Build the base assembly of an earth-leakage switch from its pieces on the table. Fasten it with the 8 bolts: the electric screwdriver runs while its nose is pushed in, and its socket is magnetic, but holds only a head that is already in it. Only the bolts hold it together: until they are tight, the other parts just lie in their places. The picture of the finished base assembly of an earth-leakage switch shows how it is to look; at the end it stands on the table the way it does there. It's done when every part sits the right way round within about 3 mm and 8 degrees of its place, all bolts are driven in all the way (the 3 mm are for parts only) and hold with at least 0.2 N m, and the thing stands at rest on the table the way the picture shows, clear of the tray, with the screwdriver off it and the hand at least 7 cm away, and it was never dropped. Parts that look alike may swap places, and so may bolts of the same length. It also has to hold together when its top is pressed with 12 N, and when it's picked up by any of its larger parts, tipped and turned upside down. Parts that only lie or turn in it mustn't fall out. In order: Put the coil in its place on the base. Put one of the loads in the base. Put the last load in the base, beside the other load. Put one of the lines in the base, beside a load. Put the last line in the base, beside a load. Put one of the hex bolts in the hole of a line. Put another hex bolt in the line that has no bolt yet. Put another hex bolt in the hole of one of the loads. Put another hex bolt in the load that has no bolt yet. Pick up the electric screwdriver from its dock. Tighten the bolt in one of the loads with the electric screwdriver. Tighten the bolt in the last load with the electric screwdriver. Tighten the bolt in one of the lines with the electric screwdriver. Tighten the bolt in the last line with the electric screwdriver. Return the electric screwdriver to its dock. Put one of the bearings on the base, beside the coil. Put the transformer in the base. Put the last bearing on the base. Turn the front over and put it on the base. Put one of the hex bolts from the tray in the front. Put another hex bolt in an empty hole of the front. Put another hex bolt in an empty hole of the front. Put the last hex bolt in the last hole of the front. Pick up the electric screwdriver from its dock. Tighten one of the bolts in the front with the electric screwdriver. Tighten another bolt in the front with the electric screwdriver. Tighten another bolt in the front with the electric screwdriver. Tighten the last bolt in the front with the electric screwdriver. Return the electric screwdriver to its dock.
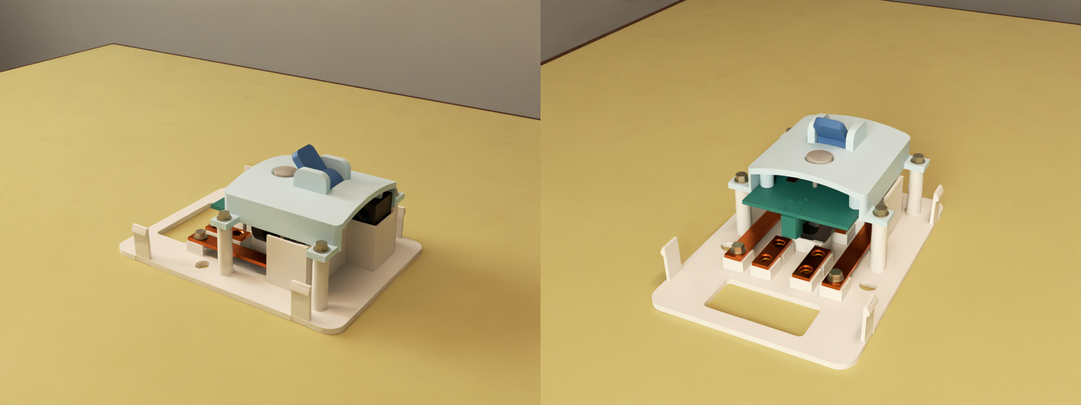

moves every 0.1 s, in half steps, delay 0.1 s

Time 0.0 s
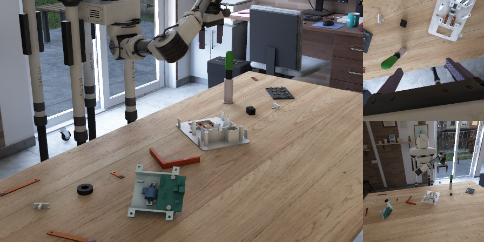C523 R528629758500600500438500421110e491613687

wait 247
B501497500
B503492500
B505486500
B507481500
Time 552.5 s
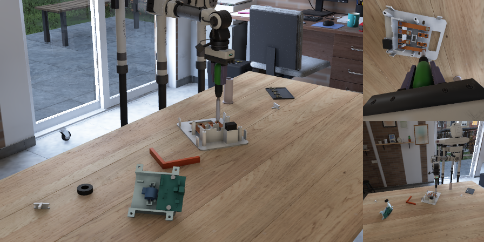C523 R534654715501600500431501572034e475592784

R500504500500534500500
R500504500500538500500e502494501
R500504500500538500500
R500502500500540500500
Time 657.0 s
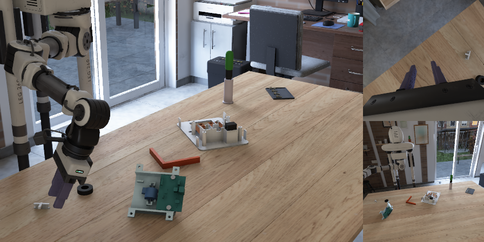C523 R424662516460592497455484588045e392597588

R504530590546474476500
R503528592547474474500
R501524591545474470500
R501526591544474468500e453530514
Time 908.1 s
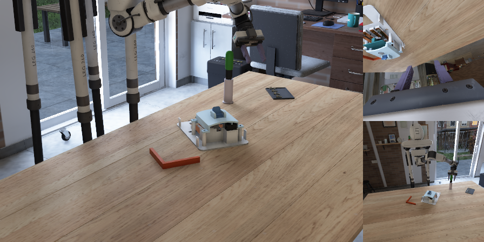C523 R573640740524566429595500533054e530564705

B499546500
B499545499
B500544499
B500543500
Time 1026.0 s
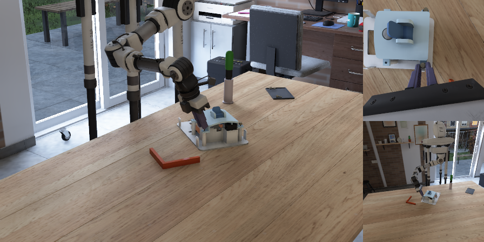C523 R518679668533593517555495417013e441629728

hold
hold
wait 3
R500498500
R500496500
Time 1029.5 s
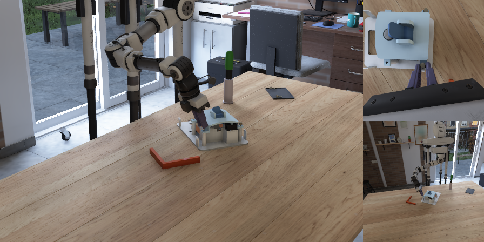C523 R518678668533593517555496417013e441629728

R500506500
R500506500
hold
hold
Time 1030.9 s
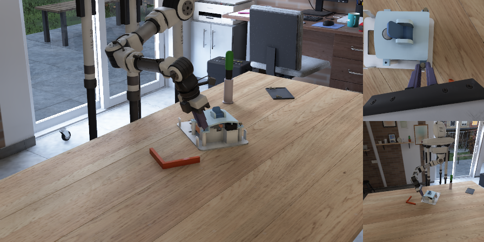C523 R518678668533593517555496417013e441629728

hold
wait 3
R500496500
hold
hold
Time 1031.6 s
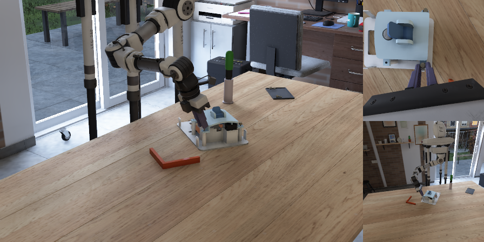C523 R518678668533593517555496417013e441629728

R500498500
R500500500
R499504502
R499506502
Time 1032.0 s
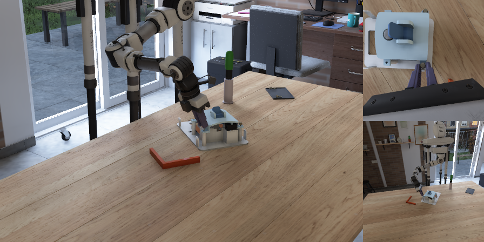C523 R518678668533593517555496417013e441629728

R500504500
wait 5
R500504500
R500506500
R500500500
R500498500
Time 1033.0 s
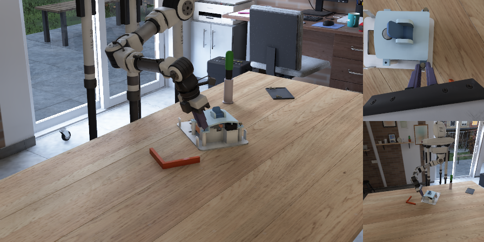C523 R518679668533593517555495417013e441630728

hold
hold
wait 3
R500498500
R500494500
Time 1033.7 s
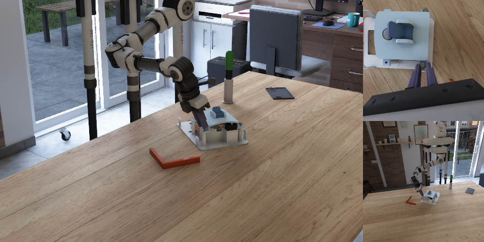C523 R518678668533593517555496417013e441629728

R500488500
hold
hold
hold
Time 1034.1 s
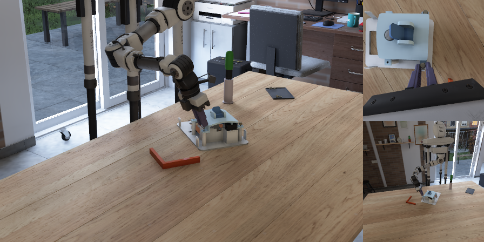C523 R518677668533593517555496417013e441629728

R500500500
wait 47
R500502500
R499504502
R499506502
R502506501
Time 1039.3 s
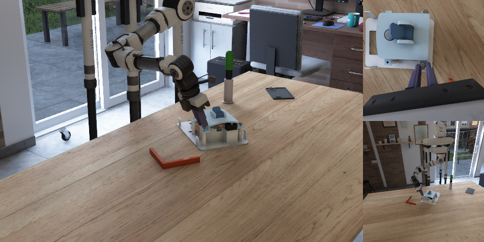C523 R518678668533593517555496417013e441629728

R502504501
R500504500
R498504499
R500506500
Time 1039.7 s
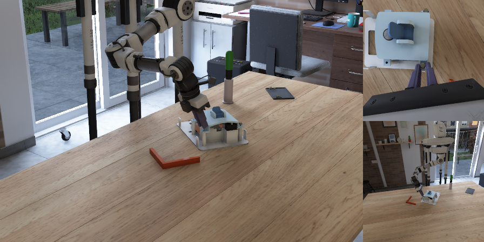C523 R518678668533593517555496417013e441630728

R500506500
R500506500
R500506500
R500506500
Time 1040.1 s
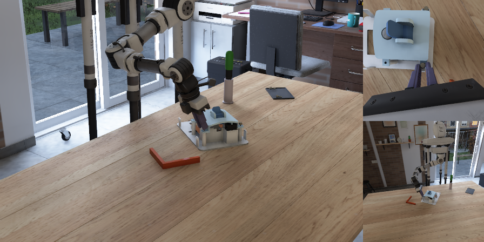C523 R518680668533593517555496417013e441630728

R500506500
R500506500
hold
hold
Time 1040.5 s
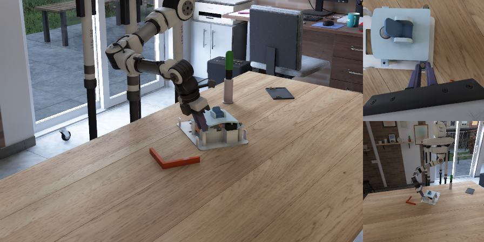C523 R518681668533593517555496417013e441631728

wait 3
R500500500498500499515
R500500500498500499508
hold
hold
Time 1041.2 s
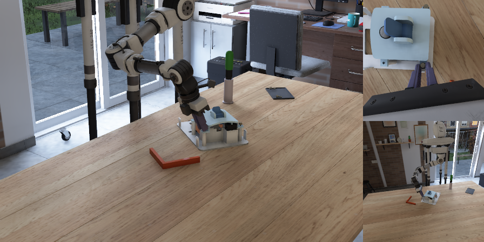C523 R518681668533593516555495417024e441631729

hold
R500494500
R500488500
R500484500
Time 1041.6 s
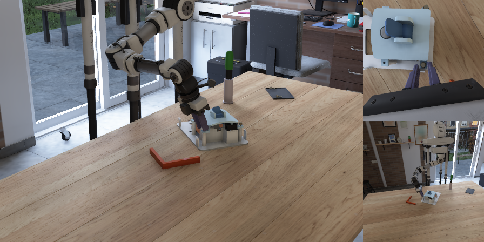C523 R518680668533593516555495417021e441631729

R500482500
R500482500
R500486500
hold
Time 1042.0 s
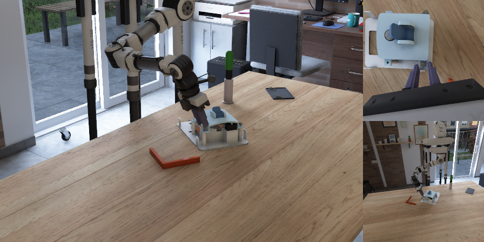C523 R518676668533593516555495417021e441629728

R500498500
hold
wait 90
R500492500
R500480500
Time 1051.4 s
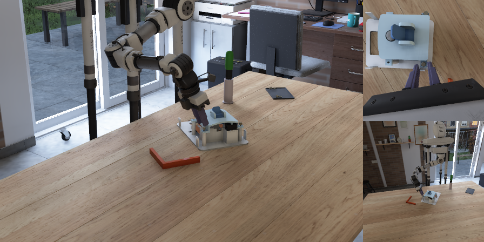C523 R518675668533593516555495417021e441629728

R502464504500498500500e495478493
R505448507500494500503
R513442521496488500500
R524444535492482498500
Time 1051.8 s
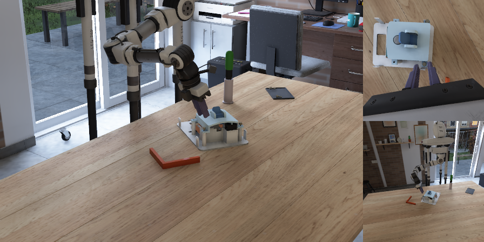C523 R518667670533593517558494418022e440625727

R536458553489470498496e494484499
R548474569485460498500
R557488581482454499500
R561496586482450499506e511502493
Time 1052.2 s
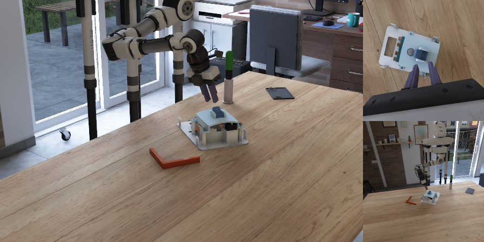C523 R529659684529595514578485439024e439623726

R562498589484450500500
R560498588484450500500
R560500588484450500500e527498476
R560500588484448500500
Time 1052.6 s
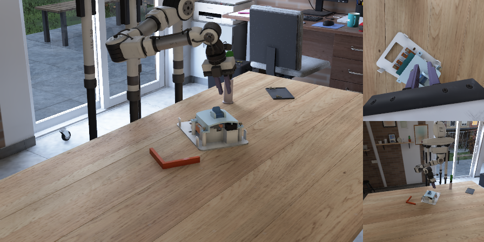C523 R542659704524596512595480475020e444623722

R560500588487448499500
R560502588487448499500e554490462
R560502588486450501500
R560502588487450502500
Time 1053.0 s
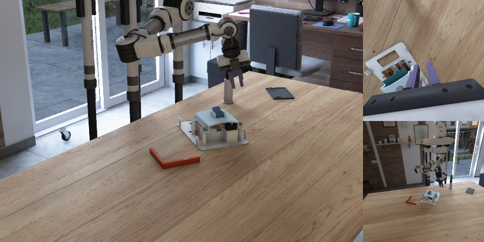C523 R555659723519598509597479515020e455621714

R560502588487448502500
R559502587487448502500
R559500587490448501500
R560498588492448502500e615480472
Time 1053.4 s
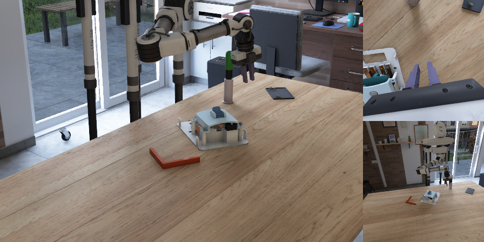C523 R568659742514599507583484553020e477618706

R560500588492448502500
R559500587489448503500
R559500587491448504500
R560500588494448503500
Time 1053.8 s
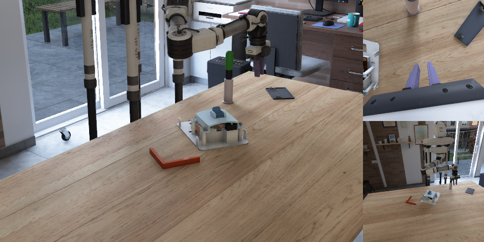C523 R579659758510599504561491579020e498615703

R563500587494448503500
R560500588494448503500e629478532
R559502587495448504500
R559504582495450504500
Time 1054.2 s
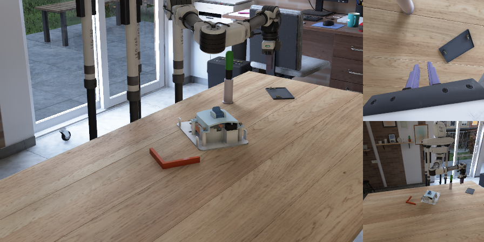C523 R594659779504600502521497598020e533610710

R550514573495456504500
R540524560498464503500
R530532545499474502500
R522536531499482502500
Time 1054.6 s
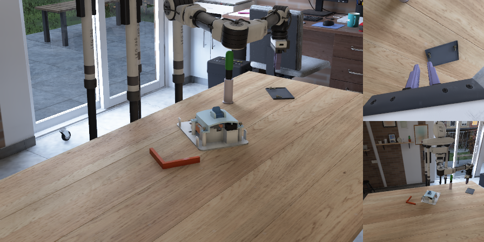C523 R603664793501600500494500600020e550611720

R515542522500486500500e521510519
R512546516500490500500
R508548509500494500500
R506548506500496500500
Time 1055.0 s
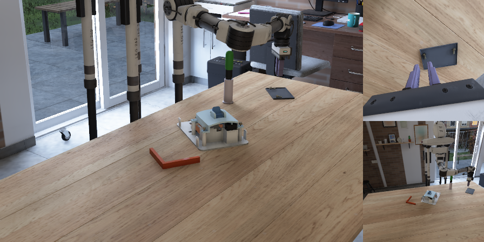C523 R606674797500600500485500599020e553614723

R502548504
R499546502
R500538500
R501528498
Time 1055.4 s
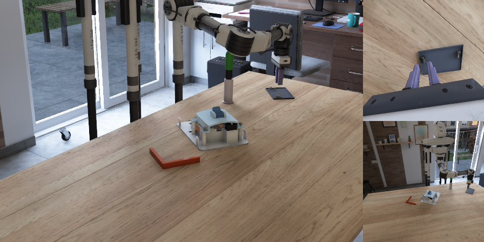C523 R606683797500600500485500599020e553619724

R501516498
hold
hold
hold
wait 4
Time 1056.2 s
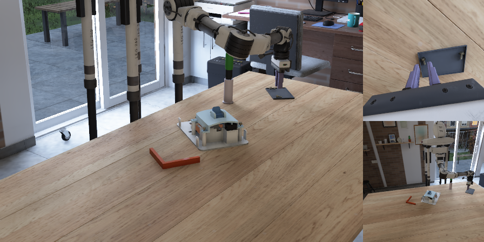C523 R606685797500600500485500599020e553620725

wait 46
R500508500
R498516499
R498526499500498500500
R500532500
R499532502
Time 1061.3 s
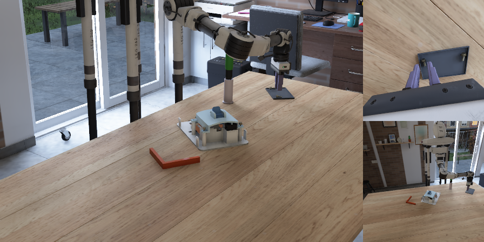C523 R606689797500600500484500599020e552622725

R500530500
R500522500
R500514500
R500510500
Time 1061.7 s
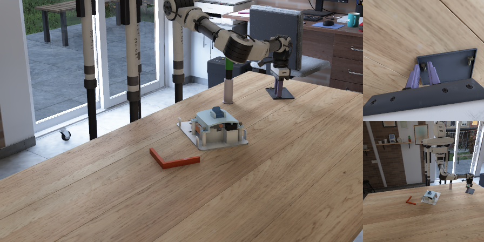C523 R606695797500600500484500599020e552625726

R500508500
hold
R500502500
R500500500500500500480
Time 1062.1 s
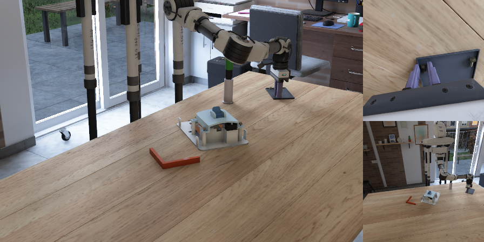C523 R606697797500600500484500599020e552625726

hold
hold
hold
hold
hold
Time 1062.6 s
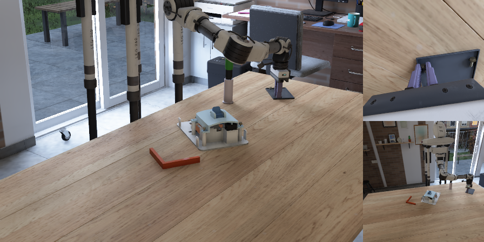C523 R606697797500600500484500599013e552625726

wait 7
R500494500
R500486500e502486497
R498478499
R500474500500502500500
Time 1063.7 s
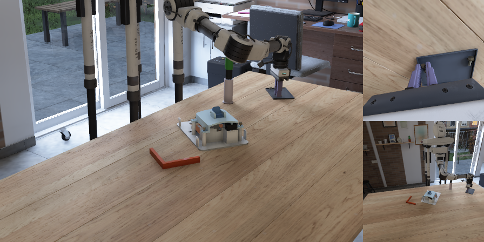C523 R606694797500600500484500599013e552623725

R500478500500510500500
R503486502500518500500
R505496503500532500500
R507500504500544500500
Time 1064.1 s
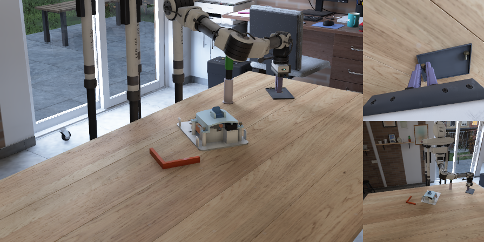C523 R606691797500600500498500600013e552623725

R507500504500552500500
R510500503500558500500
R509500505500562500500
R509500505500562500500e502514508
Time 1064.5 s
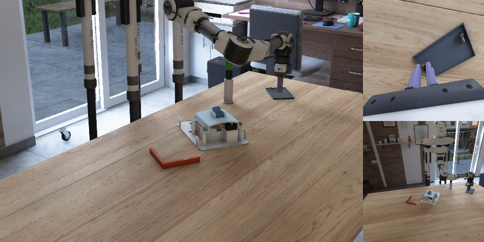C523 R608691798500600500534500594013e552627727

R509500505500560500500
R509500505500560500500
R509500505500560500500
R509500505500562500500
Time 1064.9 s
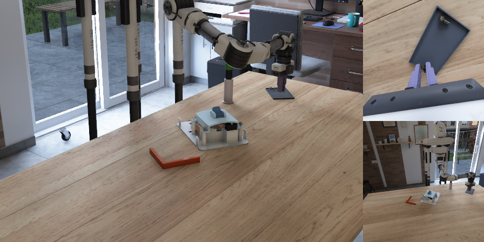C523 R610691799500600500576500565013e552632730

R509500505500562500500
R509500505500560500500
R507500504498556499500
R507500504500552500500e501512510
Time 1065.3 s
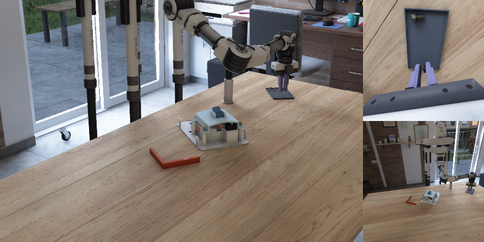C523 R612691800500600500597500526013e552637732

R507502504500542500500
R505504503500532500500
R502510504500520500500
R502520501500510500500
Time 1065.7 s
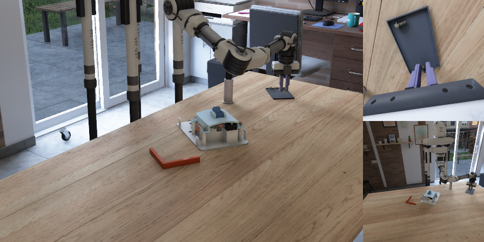C523 R613692801500600500600500501013e552639734

R500524500
R500518500
R500512500
R500510500
